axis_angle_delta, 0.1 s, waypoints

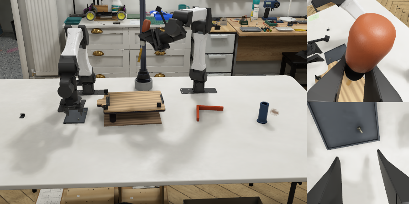R 400 -321 54, 0 0 -100, 0 100 0, 56. L 235 -9 364, -29 -87 -39, -81 44 -38, 29. Camera 1876 -40 835, -90 5 -44, 5 100 0

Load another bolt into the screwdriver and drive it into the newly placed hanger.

right position: -0.9 0.5 -0.1; rotation: -0.06 -0.99 -0.08 0.8; gripper: 5.2
left position: 0.0 0.0 0.0; gripper: 1.9
